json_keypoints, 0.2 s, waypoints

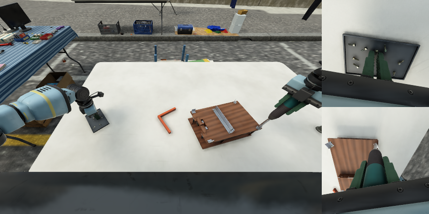R 442 -496 240, 0 -1 -100, -86 -51 0, 33. L 548 389 15, -1 -1 -100, -82 -57 1, 7. Base. Camera 159 0 605, 62 0 -78, 0 -100 0
{"right": {"points": [441.6, -494.9, 360.2, 464.2, -482.5, 240.0, 418.8, -509.1, 240.3]}, "left": {"points": [548.9, 390.0, 135.1, 536.9, 381.4, 15.3, 559.2, 397.0, 15.0]}, "base": [0.0, 0.0, 0.000]}

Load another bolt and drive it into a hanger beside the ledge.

{"right": {"points": [440.9, -495.0, 361.4, 450.5, -490.3, 241.5, 432.4, -500.9, 241.4]}, "left": {"points": [548.8, 390.1, 135.1, 538.1, 382.3, 15.2, 558.0, 396.2, 14.9]}, "base": [0.1, -0.2, 0.000]}
